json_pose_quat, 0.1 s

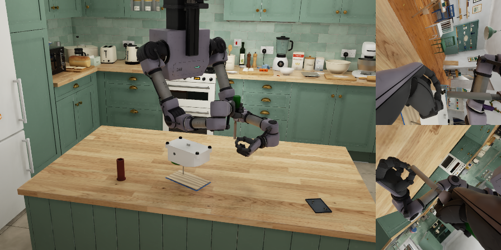R 470 57 388, 38 92 -11, -90 33 -29, 0, tips 33 78 94, 26 110 122, 5 37 68, -11 31 65, -25 27 66. L 437 10 239, -64 -73 26, -55 66 51, 0, tips 15 -40 108, 21 -51 110, 5 -44 67, -12 -41 60, -27 -39 54. Base. Camera 1566 -1186 901, -74 59 -33, 62 78 1
{"right": {"position": [0.470, 0.057, 0.388], "rotation": [0.601, -0.502, 0.552, 0.287], "gripper": 0.000, "thumb": [0.033, 0.078, 0.094], "index": [0.026, 0.110, 0.122], "middle": [0.005, 0.037, 0.068], "ring": [-0.011, 0.031, 0.065], "little": [-0.025, 0.027, 0.066]}, "left": {"position": [0.437, 0.010, 0.239], "rotation": [0.786, 0.392, -0.463, 0.118], "gripper": 0.000, "thumb": [0.015, -0.040, 0.108], "index": [0.021, -0.051, 0.110], "middle": [0.005, -0.044, 0.067], "ring": [-0.012, -0.041, 0.060], "little": [-0.027, -0.039, 0.054]}, "base": [0.000, 0.000, 0.000]}

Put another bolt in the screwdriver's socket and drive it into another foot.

{"right": {"position": [0.470, 0.056, 0.388], "rotation": [0.599, -0.503, 0.554, 0.286], "index": [0.026, 0.110, 0.121], "middle": [0.006, 0.044, 0.059], "ring": [-0.011, 0.041, 0.052], "little": [-0.027, 0.037, 0.044]}, "left": {"position": [0.433, 0.004, 0.244], "rotation": [0.807, 0.378, -0.427, 0.155], "thumb": [0.016, -0.043, 0.107], "index": [0.021, -0.047, 0.107], "ring": [-0.011, -0.041, 0.060], "little": [-0.027, -0.039, 0.053]}}
